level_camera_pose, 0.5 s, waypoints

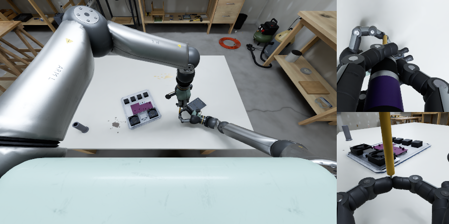R 73 679 379, -94 3 34, 34 0 94, 0, tips 0 -9 128, 23 78 145, 0 5 131, -23 78 145. L 71 555 387, 0 100 8, -40 -7 91, 24, tips 0 11 144, 23 -3 147, 0 -31 146, -23 9 139. Base. Head 0 60. Camera 749, 0 87 50, 100 0 0
R518670345406503534534500594000t500500500i500500500m500500500r500500500 L518639347500600508460493591024t500500500i500500500m500500500r500500500 B500500500 E500500

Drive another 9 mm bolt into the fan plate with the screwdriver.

R518670345406503534534500594010t500494500i500515492m500508500r500517490 L518639347501600507460493591009t500481490i500501500m500528490r500501500
